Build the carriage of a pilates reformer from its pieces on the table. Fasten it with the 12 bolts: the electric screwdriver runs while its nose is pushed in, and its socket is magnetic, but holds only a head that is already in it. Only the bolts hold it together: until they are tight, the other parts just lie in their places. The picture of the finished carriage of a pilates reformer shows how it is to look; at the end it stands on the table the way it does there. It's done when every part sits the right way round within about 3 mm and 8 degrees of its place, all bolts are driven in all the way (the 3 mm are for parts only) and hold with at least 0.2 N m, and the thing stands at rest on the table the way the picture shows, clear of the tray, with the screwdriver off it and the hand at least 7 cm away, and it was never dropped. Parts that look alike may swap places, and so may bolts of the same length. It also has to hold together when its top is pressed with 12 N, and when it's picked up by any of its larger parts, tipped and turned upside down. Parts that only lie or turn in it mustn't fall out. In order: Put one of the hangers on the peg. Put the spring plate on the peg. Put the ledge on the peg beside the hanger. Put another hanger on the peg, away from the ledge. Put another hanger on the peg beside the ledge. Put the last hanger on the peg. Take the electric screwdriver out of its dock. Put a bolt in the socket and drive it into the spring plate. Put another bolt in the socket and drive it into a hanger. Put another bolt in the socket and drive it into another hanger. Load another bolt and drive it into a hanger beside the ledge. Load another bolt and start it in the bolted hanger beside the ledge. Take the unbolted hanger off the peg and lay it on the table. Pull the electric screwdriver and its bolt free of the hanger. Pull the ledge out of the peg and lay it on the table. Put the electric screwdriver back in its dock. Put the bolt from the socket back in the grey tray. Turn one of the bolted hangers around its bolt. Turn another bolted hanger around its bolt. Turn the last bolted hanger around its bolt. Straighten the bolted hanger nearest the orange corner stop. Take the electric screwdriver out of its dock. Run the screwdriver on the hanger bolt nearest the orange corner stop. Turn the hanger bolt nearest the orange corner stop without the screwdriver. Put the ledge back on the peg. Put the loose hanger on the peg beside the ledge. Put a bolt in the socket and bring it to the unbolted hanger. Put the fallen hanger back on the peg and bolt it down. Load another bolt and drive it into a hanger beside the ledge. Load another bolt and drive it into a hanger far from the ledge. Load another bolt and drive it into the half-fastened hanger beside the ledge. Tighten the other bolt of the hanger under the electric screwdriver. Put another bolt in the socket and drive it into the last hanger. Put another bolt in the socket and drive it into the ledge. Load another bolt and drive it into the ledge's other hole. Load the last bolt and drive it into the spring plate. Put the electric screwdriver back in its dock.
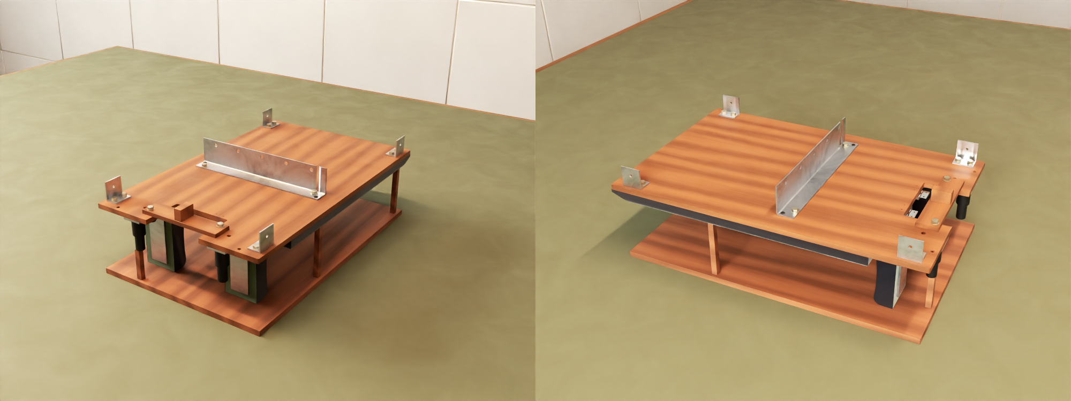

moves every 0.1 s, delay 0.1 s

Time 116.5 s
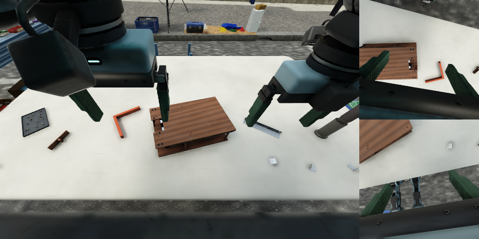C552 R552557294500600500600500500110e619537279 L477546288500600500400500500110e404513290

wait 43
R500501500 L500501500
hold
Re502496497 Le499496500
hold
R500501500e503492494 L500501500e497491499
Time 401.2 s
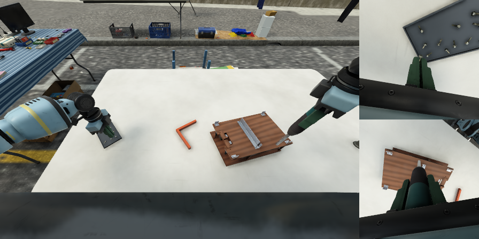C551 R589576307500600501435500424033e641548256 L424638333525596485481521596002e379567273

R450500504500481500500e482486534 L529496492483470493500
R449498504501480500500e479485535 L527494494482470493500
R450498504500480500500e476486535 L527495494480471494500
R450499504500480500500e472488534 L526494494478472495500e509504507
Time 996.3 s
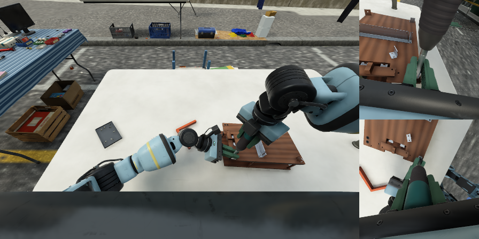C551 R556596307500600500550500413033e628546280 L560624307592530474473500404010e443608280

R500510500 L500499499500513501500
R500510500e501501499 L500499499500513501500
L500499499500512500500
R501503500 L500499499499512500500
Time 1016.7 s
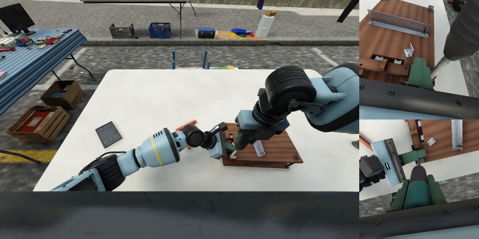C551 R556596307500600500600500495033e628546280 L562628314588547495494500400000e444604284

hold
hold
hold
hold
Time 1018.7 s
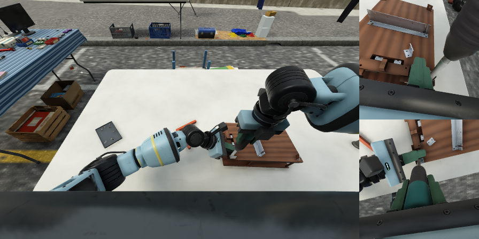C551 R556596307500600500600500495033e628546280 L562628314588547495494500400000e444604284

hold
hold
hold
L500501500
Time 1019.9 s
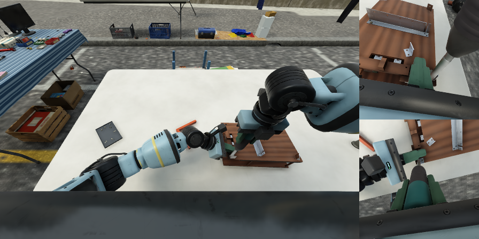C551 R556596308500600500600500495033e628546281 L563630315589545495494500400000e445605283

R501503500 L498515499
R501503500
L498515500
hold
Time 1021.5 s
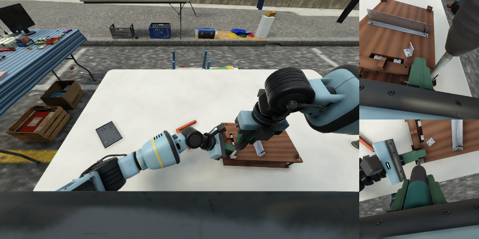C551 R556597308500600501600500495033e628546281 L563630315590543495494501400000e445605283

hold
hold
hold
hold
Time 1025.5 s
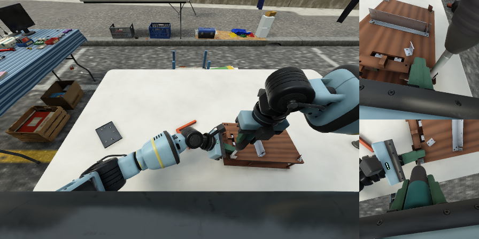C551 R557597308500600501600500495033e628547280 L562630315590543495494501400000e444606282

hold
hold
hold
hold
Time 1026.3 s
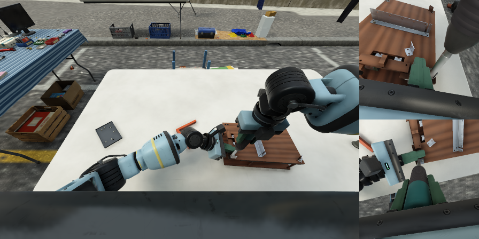C551 R557597308500600501600500495033e628547280 L562630315590543495494501400000e444606282

hold
hold
hold
R499503500
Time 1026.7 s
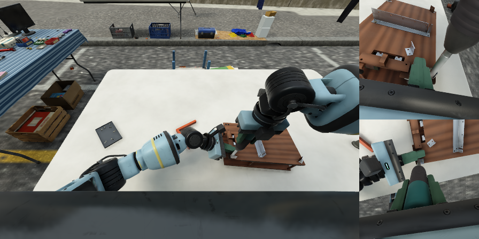C551 R557597308501600501600499496033e628547280 L562630315590543495494501400000e444606282

hold
R499502499
hold
hold
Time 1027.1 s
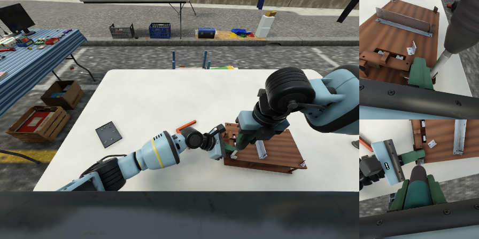C551 R557597308501600501600499495033e628547280 L562630315590543495494501400000e444606282

hold
hold
hold
hold
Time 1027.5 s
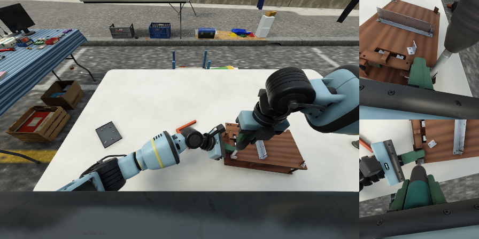C551 R557597308501600501600499495033e628547280 L562630314590543495494501400000e444606282

hold
hold
R499502500500499500500
hold
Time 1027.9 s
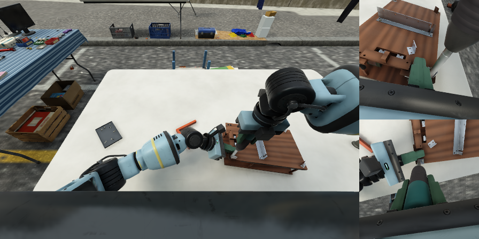C551 R557597308501600501600499496033e628547280 L562630315590543495494501400000e444606282

hold
hold
hold
hold
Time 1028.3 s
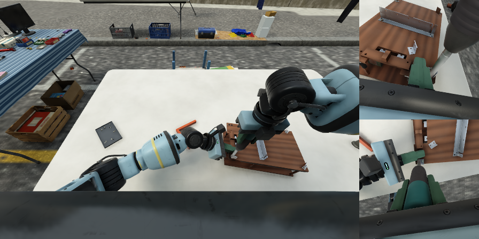C551 R557597308501600500600499497033e628547280 L562630315590543495494501400000e444606282

hold
hold
hold
hold
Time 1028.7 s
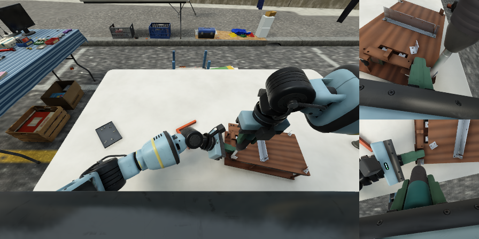C551 R557597308501600500600499496033e628547280 L562630315590543495494501400000e444606282

hold
hold
hold
hold
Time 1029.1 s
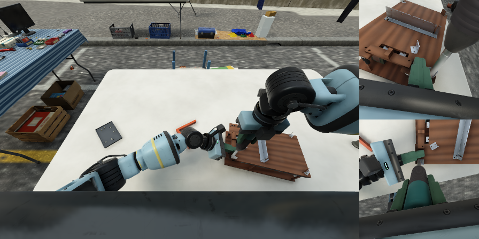C551 R557597308501600500600499497033e628547280 L562630315590543495494501400000e444606282

hold
hold
hold
R497504500
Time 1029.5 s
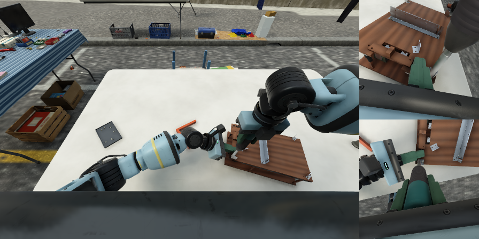C551 R557597308501600500600499497033e628547280 L562630315590543495494501400000e444606282

R497503500
R498502500
L499504500
R497500500 L499501500
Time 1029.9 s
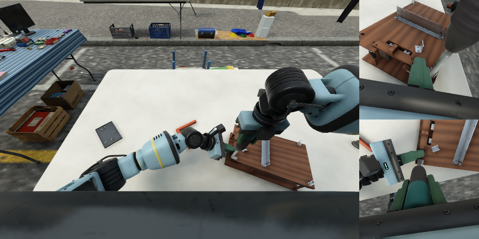C551 R557597307501600500600499496033e628547280 L562630314590543495494500400000e444606282

R497499500500501501500 L500495500
R497498500 L500491500
R497498500 L500489500
R497498500 L499491500
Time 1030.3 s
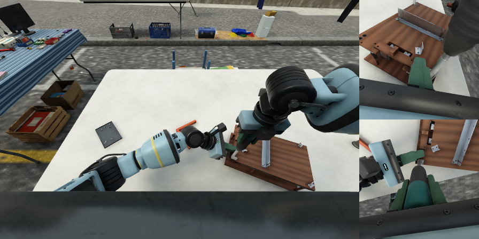C551 R557596307500600500600500495033e628546280 L562627314589544495494500400000e444605283

L500493500
hold
L500499500
hold
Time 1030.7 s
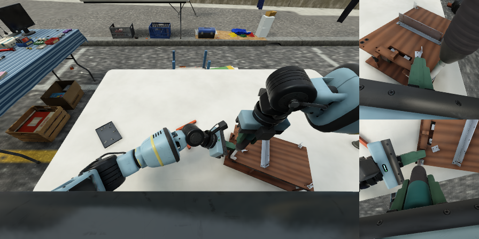C551 R556596307500600500600500495033e628546280 L562625314589544495494501400000e444604284

hold
hold
hold
hold
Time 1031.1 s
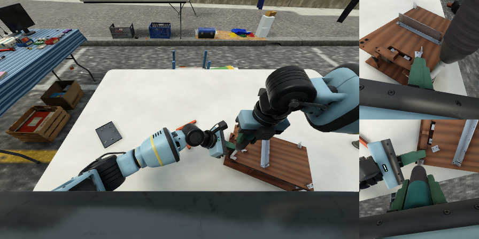C551 R556596307500600500600500495033e628546280 L562625314590544495494500400000e444604284

hold
hold
hold
hold
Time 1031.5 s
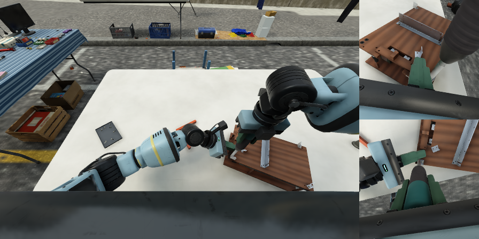C551 R556596307500600500600500495033e628546280 L562625314590544495494500400000e444604284

hold
hold
hold
hold
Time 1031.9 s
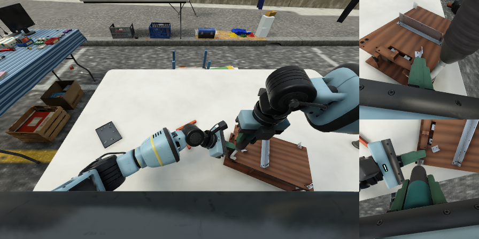C551 R556596307500600500600500495033e628546280 L562625314590544495494500400000e444604284

hold
hold
hold
hold
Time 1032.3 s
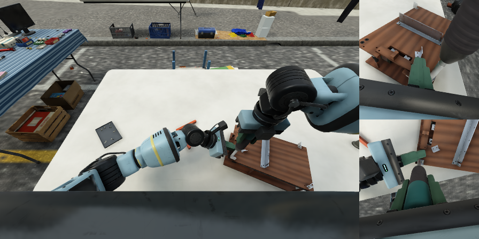C551 R556596307500600500600500495033e628546280 L562625314590544495494500400000e444604284

hold
hold
hold
hold
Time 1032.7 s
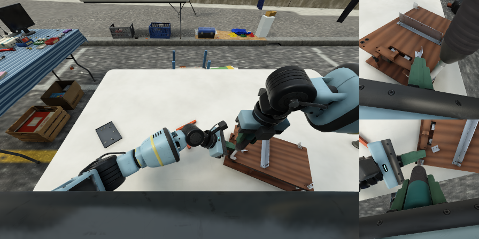C551 R556596307500600500600500495033e628546280 L562625314590544495494500400000e444604284

hold
hold
hold
hold
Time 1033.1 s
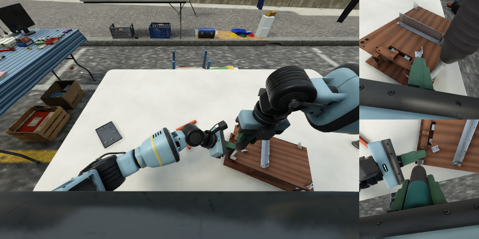C551 R556596307500600500600500495033e628546280 L562625314590544495494500400000e444604284

hold
hold
hold
hold
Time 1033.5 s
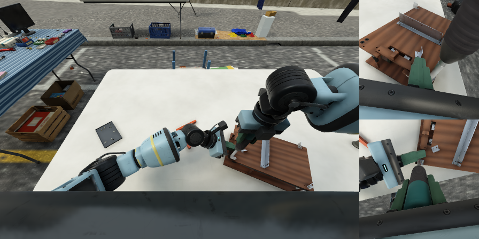C551 R556596307500600500600500495033e628546280 L562625314590544495494500400000e444604284

hold
hold
hold
hold
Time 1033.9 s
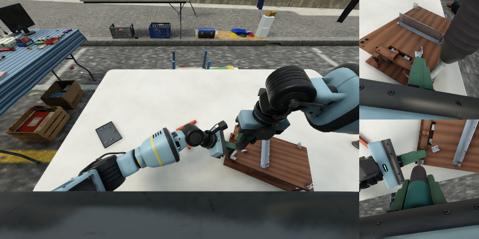C551 R556596307500600500600500495033e628546280 L562625314590544495494500400000e444604284

hold
hold
hold
hold
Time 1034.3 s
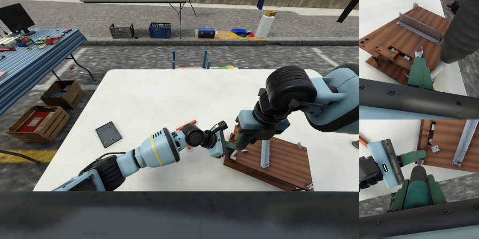C551 R556596307500600500600500495033e628546280 L562625314590544495494500400000e444604284

hold
hold
hold
hold
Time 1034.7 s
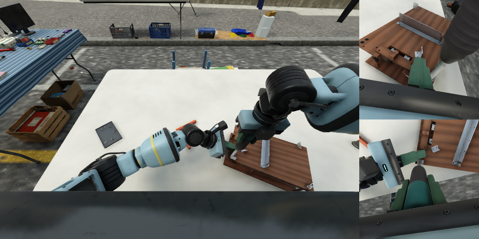C551 R556596307500600500600500495033e628546280 L562625314590544495494500400000e444604284

hold
hold
hold
hold
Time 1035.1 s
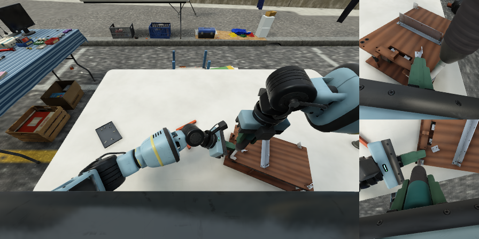C551 R556596307500600500600500495033e628546280 L562625314590544495494500400000e444604284

hold
hold
hold
hold
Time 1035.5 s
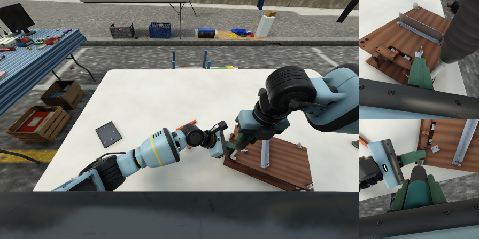C551 R556596307500600500600500495033e628546280 L562625314590544495494500400000e444604284

hold
hold
hold
hold
